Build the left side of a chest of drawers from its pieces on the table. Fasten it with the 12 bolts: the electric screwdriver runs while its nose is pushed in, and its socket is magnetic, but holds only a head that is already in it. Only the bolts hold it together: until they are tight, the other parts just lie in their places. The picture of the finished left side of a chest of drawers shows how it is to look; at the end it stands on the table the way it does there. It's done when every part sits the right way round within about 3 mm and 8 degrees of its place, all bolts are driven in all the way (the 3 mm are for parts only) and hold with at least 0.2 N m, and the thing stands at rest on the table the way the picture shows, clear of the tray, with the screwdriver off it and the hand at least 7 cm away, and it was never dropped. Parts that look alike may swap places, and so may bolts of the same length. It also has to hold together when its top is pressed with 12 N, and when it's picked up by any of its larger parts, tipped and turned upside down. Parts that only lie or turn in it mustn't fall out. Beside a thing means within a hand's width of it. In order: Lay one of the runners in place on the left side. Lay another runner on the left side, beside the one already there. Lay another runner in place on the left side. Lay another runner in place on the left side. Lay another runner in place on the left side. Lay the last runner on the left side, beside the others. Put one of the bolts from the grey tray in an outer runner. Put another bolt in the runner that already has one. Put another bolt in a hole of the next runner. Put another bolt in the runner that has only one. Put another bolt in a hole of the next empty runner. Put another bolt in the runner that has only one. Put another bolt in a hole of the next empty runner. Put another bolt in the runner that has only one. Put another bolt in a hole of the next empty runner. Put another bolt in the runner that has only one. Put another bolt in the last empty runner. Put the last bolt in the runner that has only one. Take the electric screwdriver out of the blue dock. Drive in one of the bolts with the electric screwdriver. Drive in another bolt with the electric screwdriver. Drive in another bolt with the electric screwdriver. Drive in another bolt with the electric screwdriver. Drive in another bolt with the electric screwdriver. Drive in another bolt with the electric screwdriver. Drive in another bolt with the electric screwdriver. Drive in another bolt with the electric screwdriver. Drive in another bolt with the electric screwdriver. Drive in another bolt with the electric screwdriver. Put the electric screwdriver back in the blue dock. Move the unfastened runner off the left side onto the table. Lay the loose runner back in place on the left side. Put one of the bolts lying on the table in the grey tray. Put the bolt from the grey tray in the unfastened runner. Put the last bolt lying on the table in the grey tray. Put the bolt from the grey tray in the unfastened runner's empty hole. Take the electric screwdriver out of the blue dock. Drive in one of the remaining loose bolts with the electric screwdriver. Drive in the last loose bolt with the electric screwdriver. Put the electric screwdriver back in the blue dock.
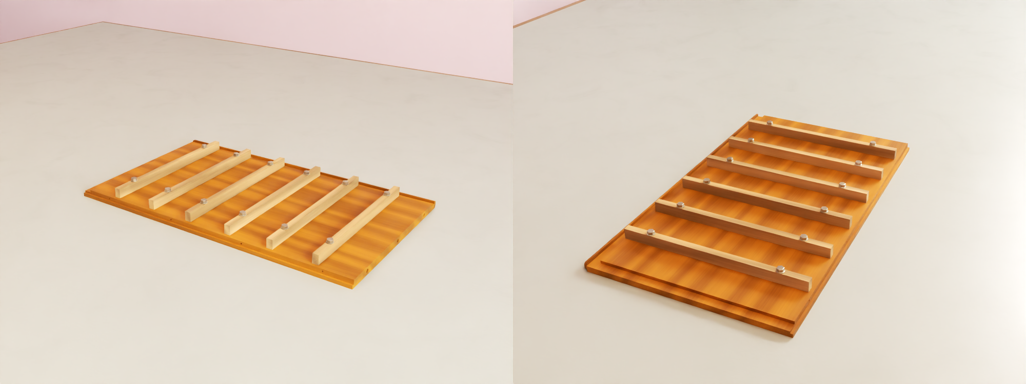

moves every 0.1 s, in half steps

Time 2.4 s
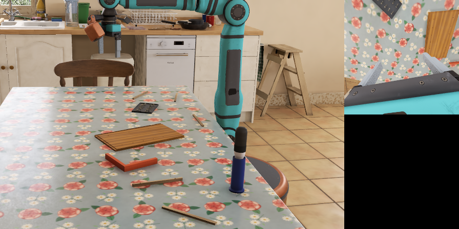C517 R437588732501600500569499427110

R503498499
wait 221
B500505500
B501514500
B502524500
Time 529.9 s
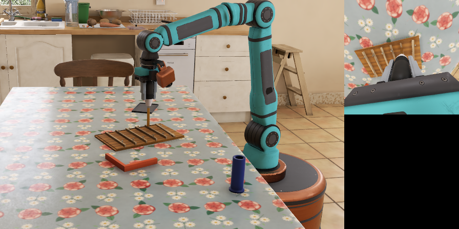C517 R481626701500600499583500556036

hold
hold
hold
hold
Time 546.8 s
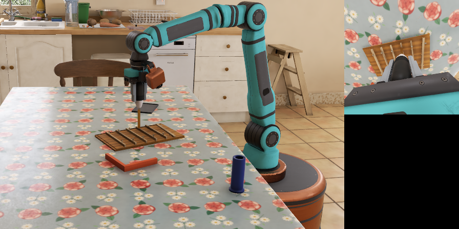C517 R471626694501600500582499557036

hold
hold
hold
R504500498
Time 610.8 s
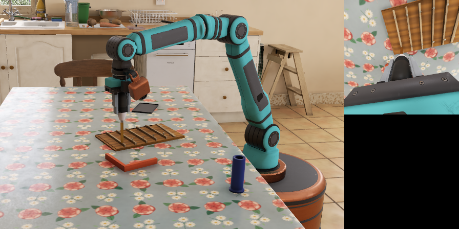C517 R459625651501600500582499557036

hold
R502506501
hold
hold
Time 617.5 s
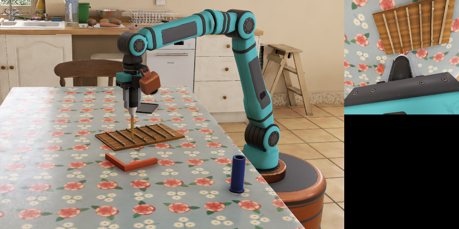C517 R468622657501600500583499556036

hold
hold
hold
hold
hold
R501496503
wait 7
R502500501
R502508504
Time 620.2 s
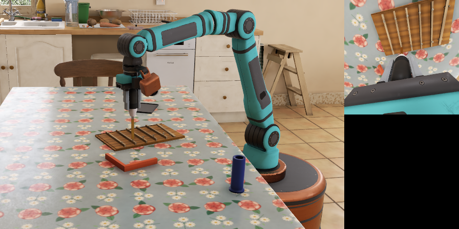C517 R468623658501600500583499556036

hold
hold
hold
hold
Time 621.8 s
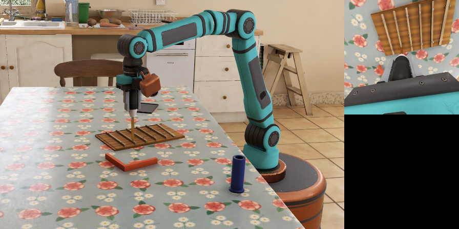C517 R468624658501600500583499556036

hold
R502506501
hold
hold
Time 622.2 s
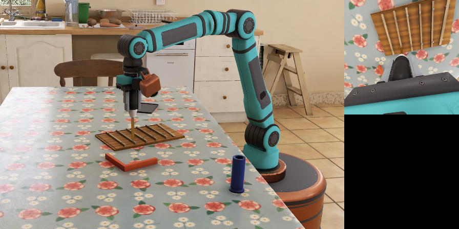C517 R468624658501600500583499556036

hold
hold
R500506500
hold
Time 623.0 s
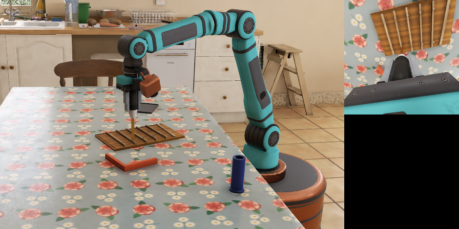C517 R468625658501600500583499556036

hold
R502504501
hold
hold
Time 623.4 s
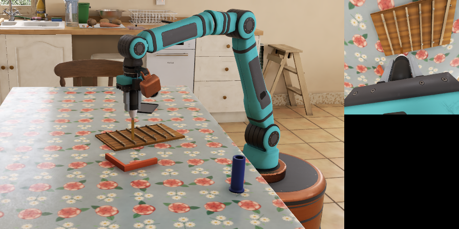C517 R468625658501600500583499556036

hold
hold
R500504500
R500506500
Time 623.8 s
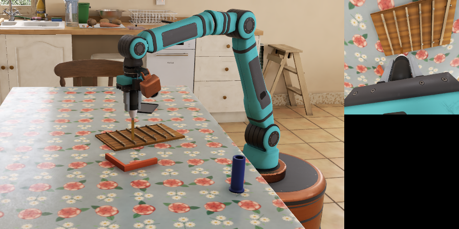C517 R468625658501600500583499556036

hold
hold
hold
hold
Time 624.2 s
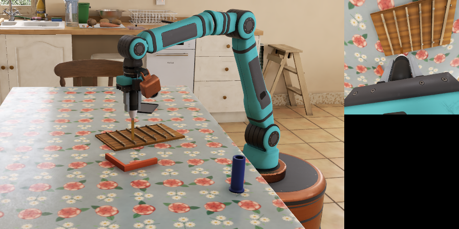C517 R468625658501600500583499556036

hold
R500506500
hold
hold
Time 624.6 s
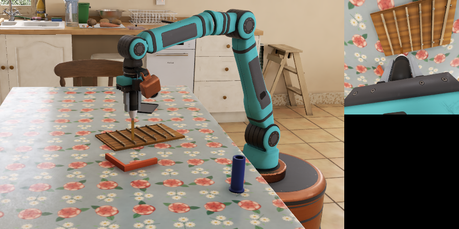C517 R468625658501600500583499556036

hold
hold
R501506503
hold
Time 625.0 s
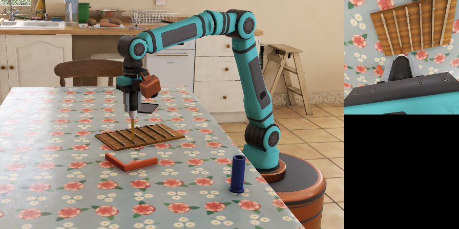C517 R468625658501600500583499556036

hold
R500504500
hold
R500504500
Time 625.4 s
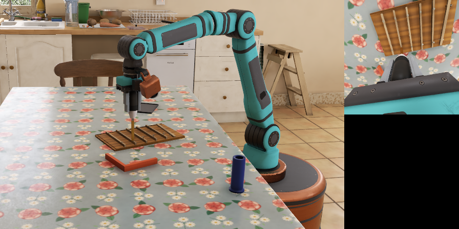C517 R468625658501600500583499556036

hold
R499506502
hold
hold
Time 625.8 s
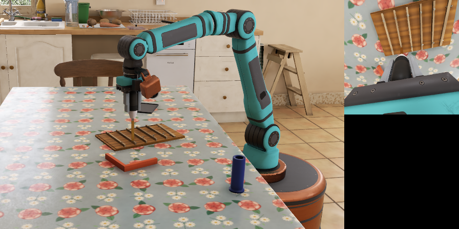C517 R468626658501600500582499557036

hold
R502504501
hold
hold
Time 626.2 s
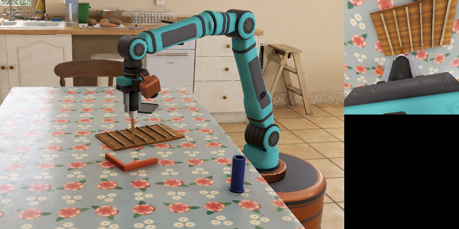C517 R468626658501600500583499556036

hold
hold
hold
hold
hold
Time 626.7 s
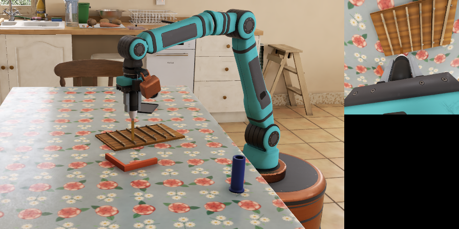C517 R468626658501600500583499556036

hold
hold
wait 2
R501502503
R500498504
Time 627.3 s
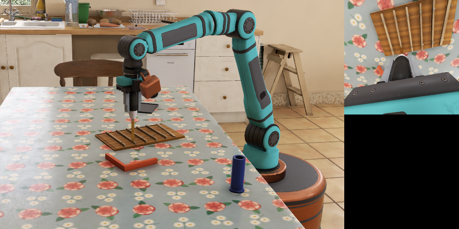C517 R468626658501600500583499556036

R497496508498500499500
R494496513495500497500
R490498520492500495500
R489500524487500491500
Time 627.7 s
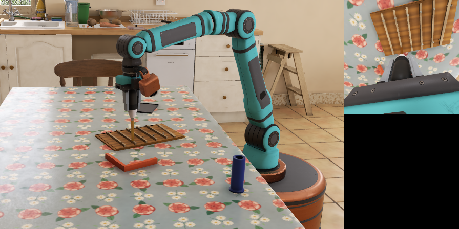C517 R468625658503600497583499556036

R487502527485500490500
R484504528483500489500
R483506530483500486500
R482506529483500486500
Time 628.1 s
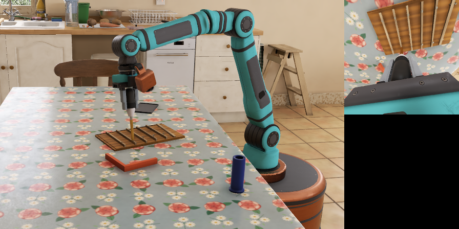C517 R465625662510598484583501556036

R482508529483500486500
R483508527483500486500
R485508526482500488500
R487508525483500489500
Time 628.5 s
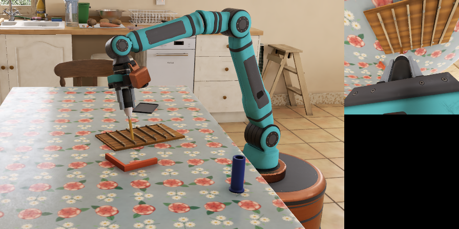C517 R463626666519594471583500556036

R490506520487500491500
R491504513488500492500
R495500508492500495500
R497498505493500496500
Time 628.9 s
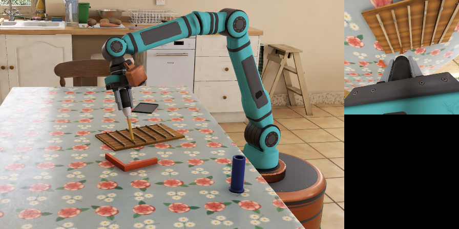C517 R461627669524590464583501556036

R500492504
R501484503
R512472496507500507500
R526462486519500515500
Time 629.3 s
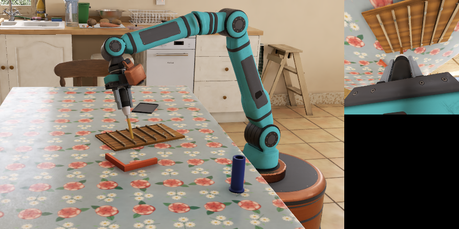C517 R461626669525590463583501556036

R546460477531500522500
R562462474536500526500
R570472476539500525500
R573478478535500523500
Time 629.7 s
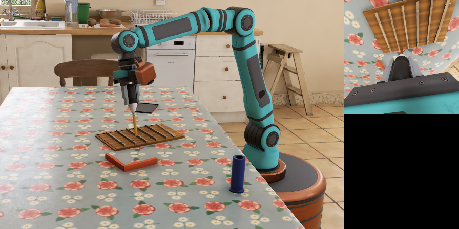C517 R467622666515596477582500557036

R567484481533500523500
R558490480529500521500
R541492484522500517500
R525494490
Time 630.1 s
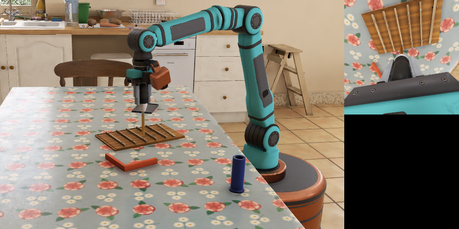C517 R478620662502600497582500557036

hold
hold
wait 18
R501496503
R498498506
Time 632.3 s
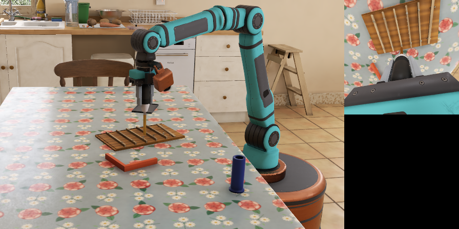C517 R479620661501600500582500557036

R495500511
R494502513
R494504513
R498504511
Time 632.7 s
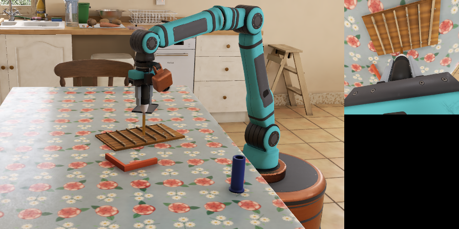C517 R478621663501600500583500557036

R500502507
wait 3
R502496501
hold
hold
R502500501
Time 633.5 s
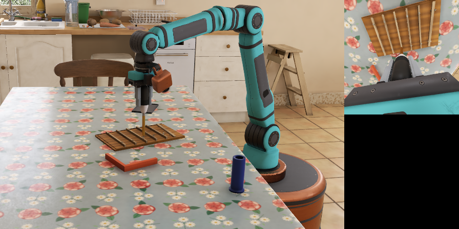C517 R478622664501600500582500557036

R502510501
R502516501
hold
hold
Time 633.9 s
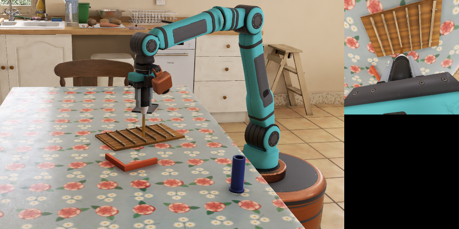C517 R478623664500600499582500557036

hold
hold
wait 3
R502504501
R502506501
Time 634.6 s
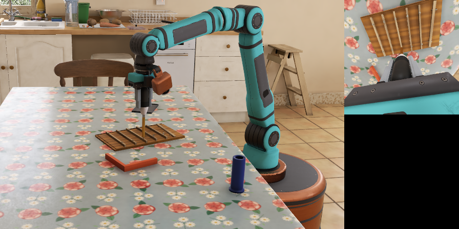C517 R478623664500600500582500557036

R502508501
R502508501
R500508500
hold
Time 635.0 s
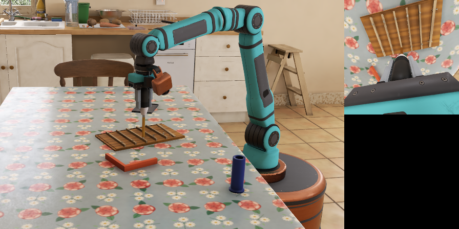C517 R478624664500600500582500557036

hold
hold
hold
R502506501
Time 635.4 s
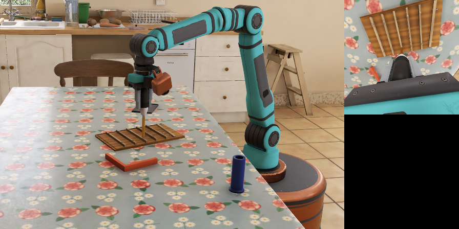C517 R478624664501600500582500557036

hold
hold
R502506501
hold
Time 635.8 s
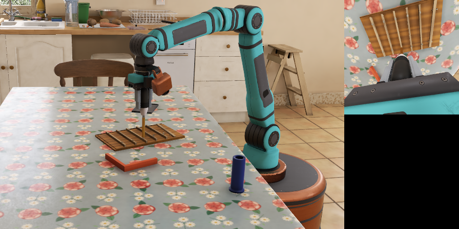C517 R478624664501600500582500557036

hold
R502506501
hold
hold
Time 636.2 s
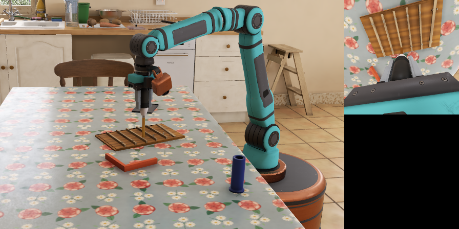C517 R478624664500600500582500557036

R502508501
hold
hold
hold
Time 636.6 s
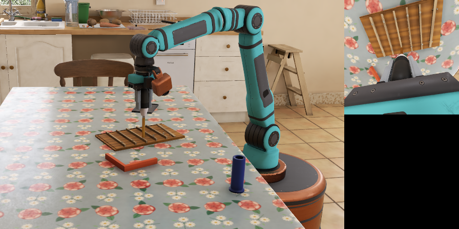C517 R478625664500600500582500557036

hold
hold
hold
R502506501
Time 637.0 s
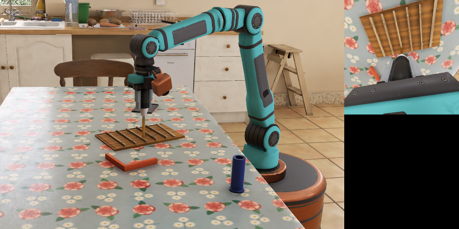C517 R478625664500600500582500557036

hold
hold
hold
R501506503
